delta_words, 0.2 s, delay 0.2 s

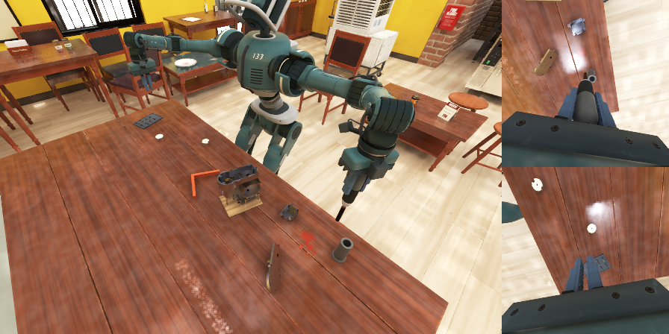R -495 490 1058, 0 100 0, -75 0 -66, 9. L 264 433 371, 0 100 0, 97 0 24, 30. Base. Camera 766, 0 70 72, 100 -1 0

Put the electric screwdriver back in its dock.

R right 0 open 1 L right 38 down 59 near 22 ccw 11 close 30
